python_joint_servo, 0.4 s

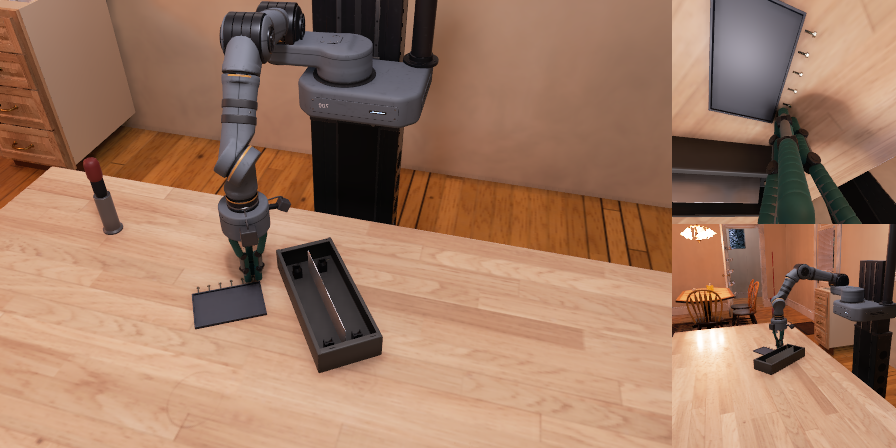R joints 86 -95 67 79 -11 40 -1, 505 -91 14, 0 0 -100, 0 -100 0, 11. Torso joints 785. Base. Camera 1294 323 886, -74 -21 -64, -27 96 -1
arm.servo_j([1.500, -1.652, 1.168, 1.375, -0.186, 0.697, -0.021])
arm.gripper.move(0.011)
torso.move(0.785)
base.move(0.000, 0.000, 0.000)

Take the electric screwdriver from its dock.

arm.servo_j([1.509, -1.650, 1.121, 1.400, -0.192, 0.721, -0.038])
arm.gripper.move(0.051)
